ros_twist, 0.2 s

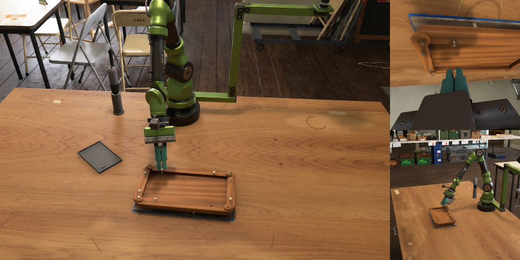R 409 -19 92, 59 11 -80, -22 98 -3, 6. Camera 1166 121 830, -79 -4 -61, -6 100 1

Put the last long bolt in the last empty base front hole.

twist: {linear: {x: 0.084, y: 0.185, z: 0.006}, angular: {x: 0.00, y: 0.00, z: 0.00}}
gripper: {position: 0.000}
